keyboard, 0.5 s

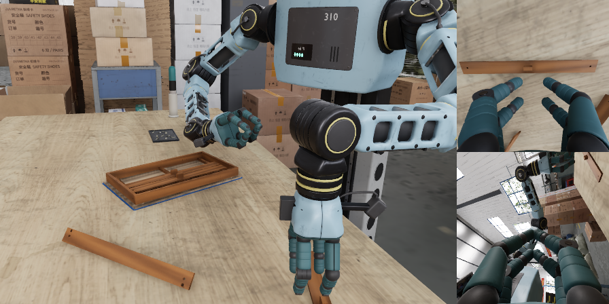R 57 228 855, 60 -28 -75, 36 93 -6, 0, tips 19 -4 131, 19 7 131, -19 6 131, -19 -4 131. L 123 344 461, 0 100 1, -4 1 -100, 30, tips 19 23 131, 19 -23 131, -19 -23 131, -19 23 131. Base. Camera 411, 1 32 95, 100 -2 0

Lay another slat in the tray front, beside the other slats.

R> a1 k1 L> f2
